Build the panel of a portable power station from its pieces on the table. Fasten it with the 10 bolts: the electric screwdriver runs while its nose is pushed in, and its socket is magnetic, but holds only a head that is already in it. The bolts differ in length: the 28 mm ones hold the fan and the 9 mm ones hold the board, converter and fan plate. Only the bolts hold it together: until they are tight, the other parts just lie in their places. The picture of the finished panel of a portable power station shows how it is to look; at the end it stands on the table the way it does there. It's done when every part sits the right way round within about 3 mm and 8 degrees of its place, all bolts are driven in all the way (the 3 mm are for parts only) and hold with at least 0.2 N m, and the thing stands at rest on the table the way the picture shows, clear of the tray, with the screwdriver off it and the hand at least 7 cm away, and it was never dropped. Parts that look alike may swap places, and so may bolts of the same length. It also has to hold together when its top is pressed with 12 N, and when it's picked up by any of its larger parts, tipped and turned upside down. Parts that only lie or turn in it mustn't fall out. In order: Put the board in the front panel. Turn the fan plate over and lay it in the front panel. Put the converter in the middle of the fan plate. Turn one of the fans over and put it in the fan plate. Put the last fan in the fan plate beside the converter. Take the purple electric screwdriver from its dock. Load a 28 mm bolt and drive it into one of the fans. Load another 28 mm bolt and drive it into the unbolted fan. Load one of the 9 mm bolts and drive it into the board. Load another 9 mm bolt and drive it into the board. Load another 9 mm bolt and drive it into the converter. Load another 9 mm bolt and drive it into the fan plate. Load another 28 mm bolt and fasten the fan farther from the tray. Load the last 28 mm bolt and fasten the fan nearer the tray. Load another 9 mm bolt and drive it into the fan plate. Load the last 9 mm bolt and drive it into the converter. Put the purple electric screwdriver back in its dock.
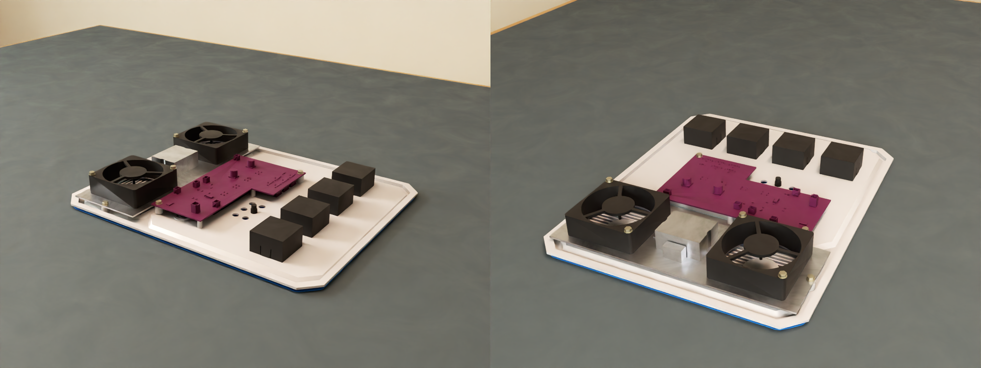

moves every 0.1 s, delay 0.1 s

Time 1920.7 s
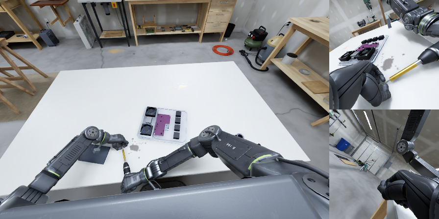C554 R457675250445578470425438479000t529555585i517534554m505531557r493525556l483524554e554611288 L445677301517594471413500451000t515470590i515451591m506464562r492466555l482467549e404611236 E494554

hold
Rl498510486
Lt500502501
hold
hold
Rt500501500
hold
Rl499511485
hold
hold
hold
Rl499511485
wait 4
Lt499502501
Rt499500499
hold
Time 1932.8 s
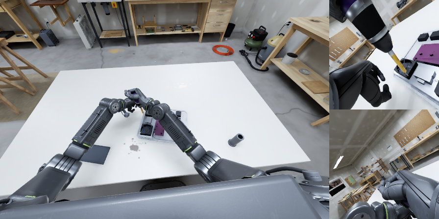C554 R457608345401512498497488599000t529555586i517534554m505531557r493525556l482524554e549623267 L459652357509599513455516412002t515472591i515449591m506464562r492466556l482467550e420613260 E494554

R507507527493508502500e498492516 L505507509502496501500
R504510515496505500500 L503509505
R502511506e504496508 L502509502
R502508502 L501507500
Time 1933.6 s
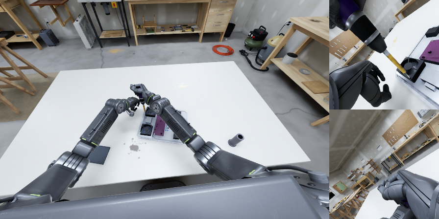C554 R459612357401510507507499600000t529555585i517534554m505531557r492525556l482524554e549620274 L460656361507598516460517410002t515472591i515449591m506464562r492466556l482467550e424614262 E494554

hold
hold
R501499499l499510485
Rt500501500
Rm499508488
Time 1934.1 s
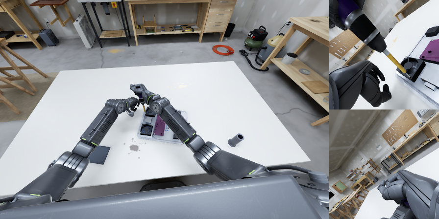C554 R459612357401510507507500600000t529555585i517534554m505531557r492525556l482524554e549620274 L460657361507598516460517410002t515472591i515449591m506464562r492466556l482467550e425614262 E494554

hold
hold
Rr499510488
hold
Rl500511485
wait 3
Rr500510487
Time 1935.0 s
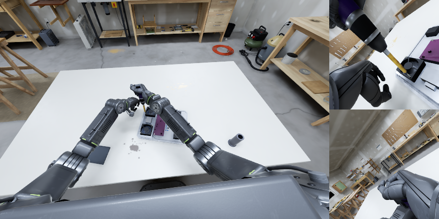C554 R459613357401510507507500600000t529555586i517534554m505531557r492525556l482524554e549620274 L460657361507598516460517410002t515472591i515449591m506464562r492466556l482467550e425614262 E494554

hold
hold
hold
Rt499500499
hold
Rr499510488
hold
Rl499510485
hold
Rr498510488
Rt500501500
Rm500508488
Ri501506494
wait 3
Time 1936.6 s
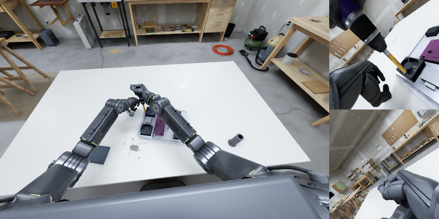C554 R459613357401510507507500600000t529555585i517534554m505531557r492525556l482524554e549620274 L460657361507598516460517410002t515472591i515449591m506464562r492466556l482467550e425614262 E494554

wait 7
Rt500500501r499510487
hold
Rm499508489
hold
Rt500501499
Ri500506494
hold
Rt500501499
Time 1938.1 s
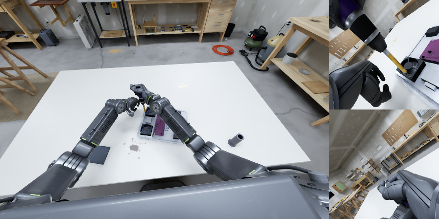C554 R459613357401510507507500600000t529555586i517534554m505531557r493525556l482524554e549620274 L460657361507598516460517410002t515472591i515449591m506464562r492466556l482467550e425614262 E494554

Rl499511486
Rt500501499r499510488
hold
R500499498
hold
R500500498
R500500499t499501499
hold
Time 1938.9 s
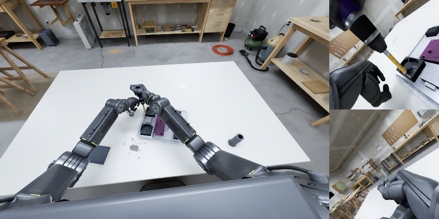C554 R459613357401510507507500600000t529555586i517534554m505531557r493525556l482524554e549620274 L460657361507598516460517410002t515472591i515449591m506464562r492466556l482467550e425614262 E494554

R501500499
R501500499
R501501499
R501501499
R501501499
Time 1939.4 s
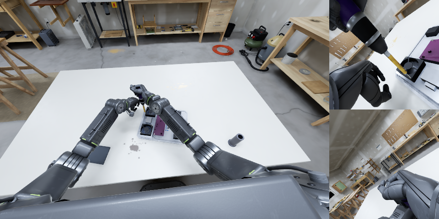C554 R459613357401510507507500600000t529555585i517534554m505531557r493525556l482524554e549620274 L460657361507598516460517410002t515472591i515449591m506464562r492466556l482467550e425614262 E494554

R501502499
R501499499m499508488
hold
hold
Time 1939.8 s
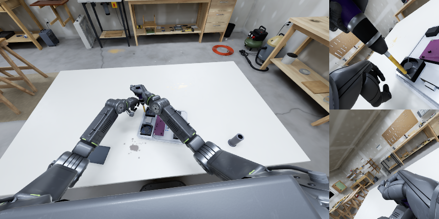C554 R459614357401511507507500600000t529555585i517534554m505531557r493525556l482524554e549620274 L460657361507598516460517410002t515472591i515449591m506464562r492466556l482467550e424614263 E494554

hold
hold
Rl499511485
Rt500499500
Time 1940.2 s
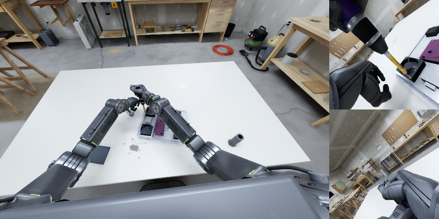C554 R459614357401511507507500600000t529555585i517534554m505531557r493525556l482524554e549620274 L460657361507598516460517410002t515472591i515449591m506464562r492466556l482467550e425614262 E494554

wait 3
Rt500501500
hold
hold
R501498499r499510487
R501497498
R501496498
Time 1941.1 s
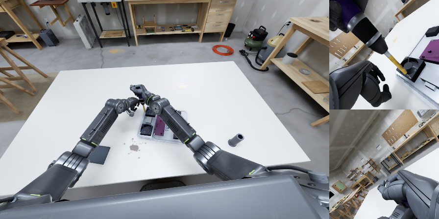C554 R459614357401510507507500600000t529555586i517534554m505531557r493525556l482524554e549620274 L460657361507598516460517410002t515472591i515449591m506464562r492466556l482467550e425614262 E494554

hold
hold
hold
hold
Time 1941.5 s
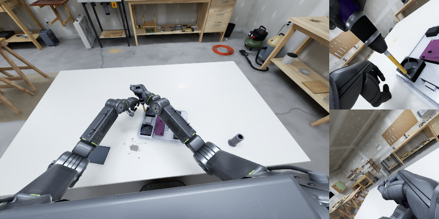C554 R459613357401510507507500600000t529555586i517534554m504531557r493525556l482524554e549620274 L460657361507598516460517410002t515472591i515449591m506464562r492466556l482467550e425614262 E494554

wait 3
Rt500501499
Rl500511485
hold
Rm500508488
hold
Rl499510485
hold
hold
Rt500501500
hold
hold
Rt499501500
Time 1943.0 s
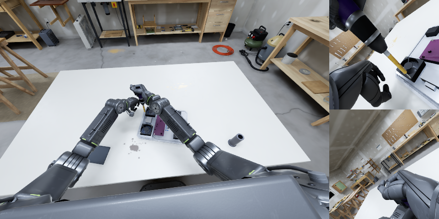C554 R459613357401510507507500600000t529555585i517534554m505531557r493525556l482524554e548620274 L460657361507598516460517410002t515472591i515449591m506464562r492466556l482467550e425614262 E494554

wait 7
Rm499508488
hold
Rt500500499
hold
Rl499510485
hold
hold
hold
Rr498510488
hold
hold
hold
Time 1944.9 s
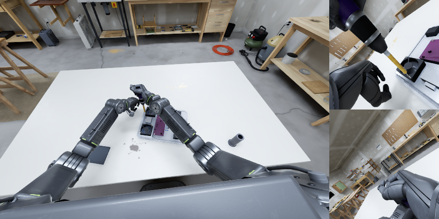C554 R459613357401510507507500600000t529555585i517534554m504531557r492525556l482524554e548620274 L460657361507598516460517410002t515472591i515449591m506464562r492466556l482467550e425614262 E494554

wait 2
Rm500508488
hold
Rr499510487
hold
Ri501506494
hold
Rl500511485
Rt499501500
Ri500506495
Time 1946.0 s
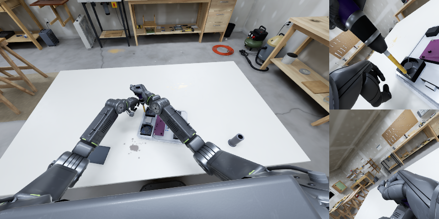C554 R459613357401510507507500600000t529555585i518535553m505531557r492525556l482524554e548620274 L460657361507598516460517410002t515472591i515449591m506464562r492466556l482467550e425614262 E494554

Rr499510488
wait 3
R501499500i499505495l499510485
hold
hold
R501499499
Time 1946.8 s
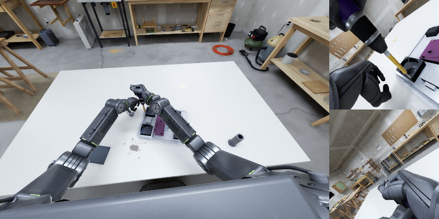C554 R459613357401510507507500600000t529555586i518535553m505531557r492525556l482524554e549620274 L460657361507598516460517410002t515472591i515449591m506464562r492466556l482467550e425614262 E494554

R501500499
hold
R501501499r500510487
R501501499
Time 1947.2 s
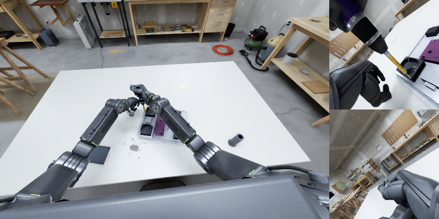C554 R459613357401510507507500600000t529555586i518535553m505531557r492525556l482524554e549620274 L460657361507598516460517410002t515472591i515449591m506464562r492466556l482467550e425614262 E494554

R501502498i498505495
R501502498
R501503498
R501503499
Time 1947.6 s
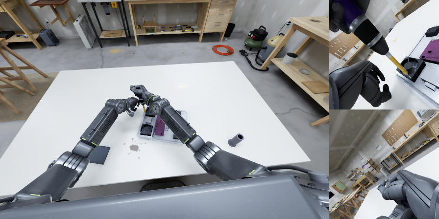C554 R459614357401510507507500600000t529555586i518535553m504531557r493525556l482524554e549620274 L460657361507598516460517410002t515472591i515449591m506464562r492466556l482467550e425614262 E494554

R501505499r499510487
R501505499t500500499
R501506499
R501506499
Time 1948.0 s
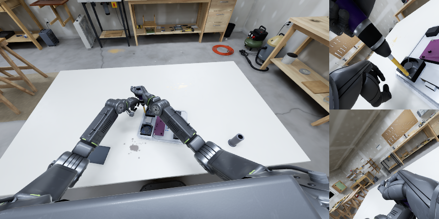C554 R459616357401510507507500600000t529555585i518535553m504531557r493525556l482524554e549620274 L460657361507598516460517410002t515472591i515449591m506464562r492466556l482467550e425614262 E494554

R501506499
R501506499i497506495
R501506499
R501506499t500500501r499510487
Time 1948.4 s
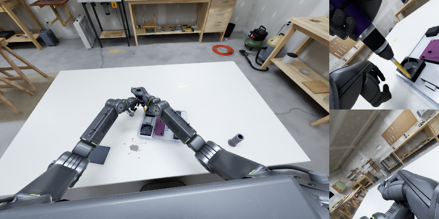C554 R459618357401510507507500600000t529555585i518535553m504531557r493525556l482524554e550620275 L460657361507598516460517410002t515472591i515449591m506464562r492466556l482467550e425614262 E494554

R501505499
R501498499
hold
hold
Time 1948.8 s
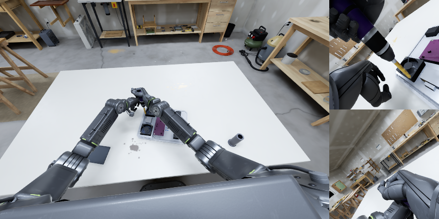C554 R459619357401511507507500600000t529555586i518535553m504531557r493525556l482524554e550620276 L460657361507598516460517410002t515472591i515449591m506464562r492466556l482467550e424614263 E494554

Ri497506495
hold
hold
Rm501508488
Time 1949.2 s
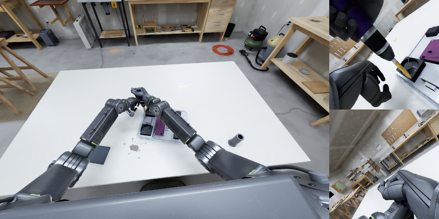C554 R459619357401510507507500600000t529555586i518535553m504531557r493525556l482524554e550620275 L460657361507598516460517410002t515472591i515449591m506464562r492466556l482467550e425614262 E494554

hold
R501499499i496506495
Rl500511485
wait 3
R501501499
R501503499
R501505499
R501506499
hold
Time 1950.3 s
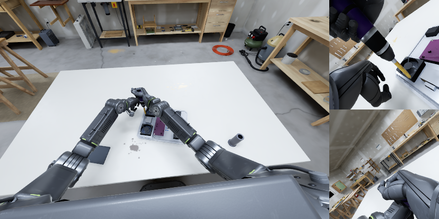C554 R459619357401510507507500600000t529555586i518535553m505531557r493525556l482524554e550620275 L460657361507598516460517410002t515472591i515449591m506464562r492466556l482467550e424614263 E494554

R502503499
hold
hold
R501503499
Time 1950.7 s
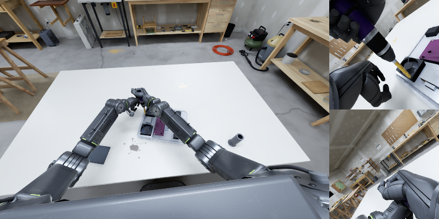C554 R459620358401511507507500600000t529555586i518535553m505531557r493525556l482524554e550620276 L460657361507598516460517410002t515472591i515449591m506464562r492466556l482467550e425614263 E494554

hold
hold
Rl499510486
hold
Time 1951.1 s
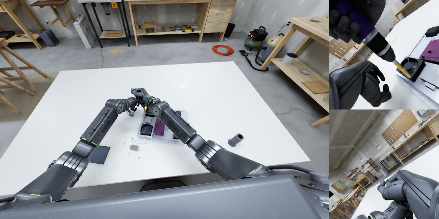C554 R459620358401511507507500600000t529555586i518535553m505531557r493525556l482524554e550619276 L460657361507598516460517410002t515472591i515449591m506464562r492466556l482467550e425614263 E494554

hold
hold
R502503499
hold
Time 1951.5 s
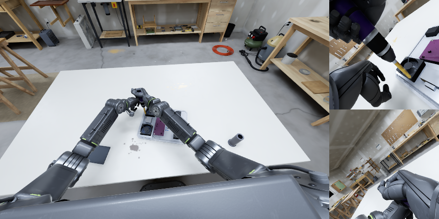C554 R459620358401511507507500600000t529555586i518535553m505531557r493525556l482524554e550619276 L460657361507598516460517410002t515472591i515449591m506464562r492466556l482467550e425614263 E494554

Ri496507495
hold
hold
hold
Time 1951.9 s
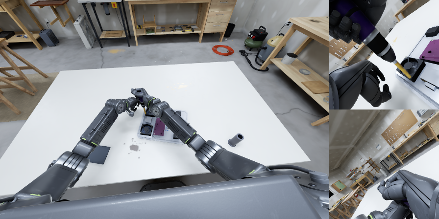C554 R459620358401511507507500600000t529555586i518535553m505531557r493525556l482524554e550619276 L460657361507598516460517410002t515472591i515449591m506464562r492466556l482467550e425614263 E494554

hold
R501503499
Rl500511485
Rm501507487
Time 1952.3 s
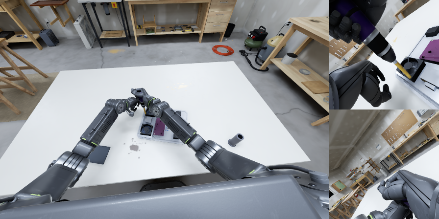C554 R459620357401511507507500600000t529555586i518535553m505531557r493525556l482524554e550619276 L460657361507598516460517410002t515472591i515449591m506464562r492466556l482467550e425614263 E494554

hold
R502503499
hold
hold
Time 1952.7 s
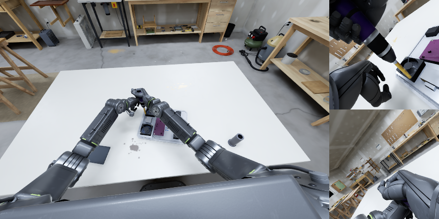C554 R459620358401511507507500600000t529555586i518535553m505531557r493525556l482524554e550619276 L460657361507598516460517410002t515472591i515449591m506464562r492466556l482467550e425614263 E494554

hold
Rr499510488
Rl499510485
R501503499
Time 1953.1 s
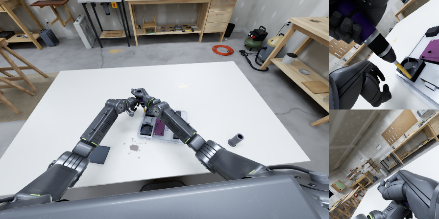C554 R459620357401511507507500600000t529555586i518535553m505531557r493525556l482524554e550619276 L460657361507598516460517410002t515472591i515449591m506464562r492466556l482467550e425614263 E494554

hold
hold
hold
hold
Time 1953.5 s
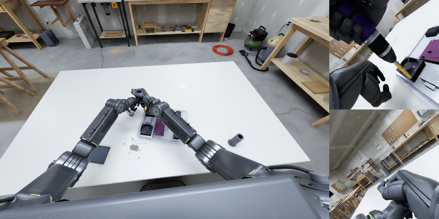C554 R459621357401511507507500600000t529555586i518535553m505531557r492525556l482524554e550619276 L460657361507598516460517410002t515472591i515449591m506464562r492466556l482467550e425614263 E494554

Rm500508488
R502503499
hold
hold
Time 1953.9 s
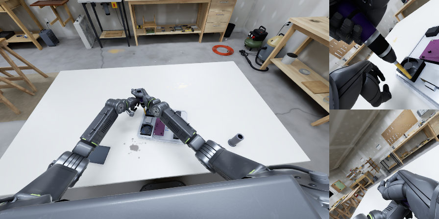C554 R459621357401511507507500600000t529555586i518535553m505531557r492525556l482524554e550619276 L460657361507598516460517410002t515472591i515449591m506464562r492466556l482467550e425614263 E494554

hold
hold
hold
hold
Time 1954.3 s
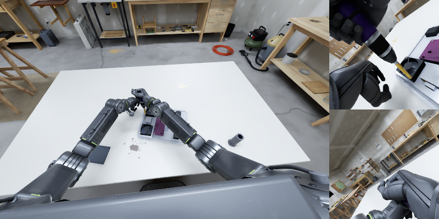C554 R459621357401511507507500600000t529555586i518535553m505531557r492525556l482524554e551619276 L460657361507598516460517410002t515472591i515449591m506464562r492466556l482467550e425614263 E494554

R501503499
hold
hold
hold
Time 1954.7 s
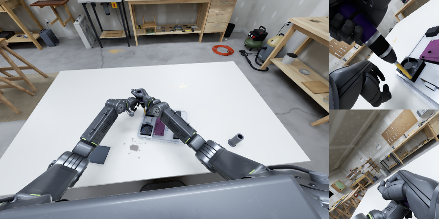C554 R459621357401511507507500600000t529555586i518535553m505531557r492525556l482524554e550619276 L460657361507598516460517410002t515472591i515449591m506464562r492466556l482467550e425614263 E494554

hold
hold
Rr499510487
R502503499
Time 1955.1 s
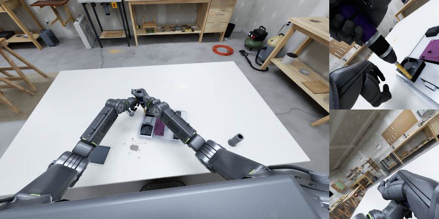C554 R459621358401511507507500600000t529555586i518535553m505531557r492525556l482524554e550619276 L460657361507598516460517410002t515472591i515449591m506464562r492466556l482467550e425614263 E494554

hold
Rl500511485
hold
hold
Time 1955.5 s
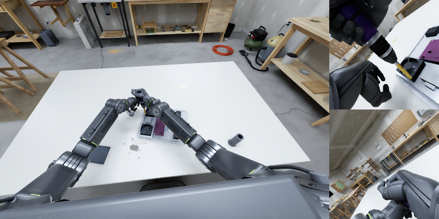C554 R459621358401511507507500600000t529555586i518535553m505531557r492525556l482524554e551619276 L460657361507598516460517410002t515472591i515449591m506464562r492466556l482467550e425614263 E494554

hold
hold
hold
hold
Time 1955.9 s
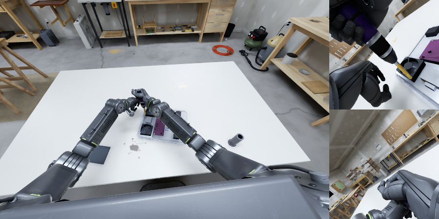C554 R459621358401511507507500600000t529555586i518535553m505530557r492525556l482524554e551619276 L460657361507598516460517410002t515472591i515449591m506464562r492466556l482467550e425614263 E494554

hold
R501503499r500510488
hold
hold
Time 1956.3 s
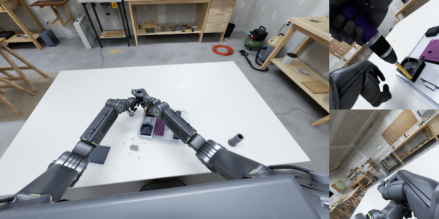C554 R459621358401511507507500600000t529555586i518535553m505531557r493525556l482524554e551619276 L460657361507598516460517410002t515472591i515449591m506464562r492466556l482467550e425614263 E494554

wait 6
Rr499510488l499510485
hold
hold
hold
R501503499
hold
hold
hold
hold
hold
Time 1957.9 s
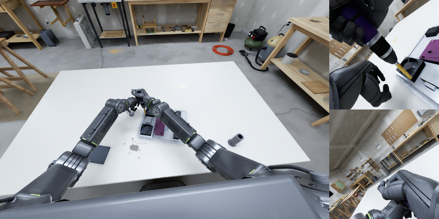C554 R459621358401511507507500600000t529554586i518535553m505531557r493525556l482524554e551619276 L460657361507598516460517410002t515472591i515449591m506464562r492466556l482467550e425614263 E494554

hold
hold
hold
hold
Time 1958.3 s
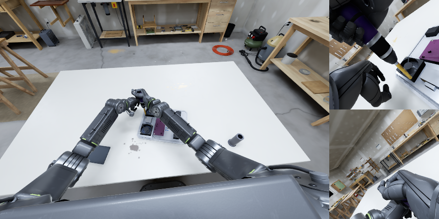C554 R459622358401511507507500600000t529554586i518535553m505531557r493525556l482524554e551619276 L460657361507598516460517410002t515472591i515449591m506464562r492466556l482467550e425614263 E494554

hold
Re486505487
hold
hold
hold
